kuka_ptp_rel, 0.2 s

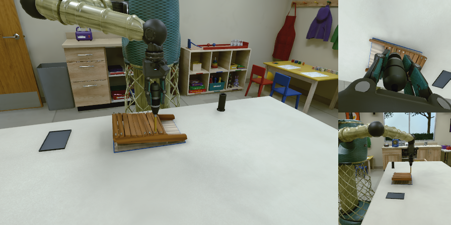R joints 96 27 77 98 94 80 -120, 741 12 219, 0 0 -100, 18 -98 0, 35. Torso joints 707. Base. Camera 1463 4 517, -89 8 -45, 8 100 2

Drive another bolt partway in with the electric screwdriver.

GRIP(25.3)
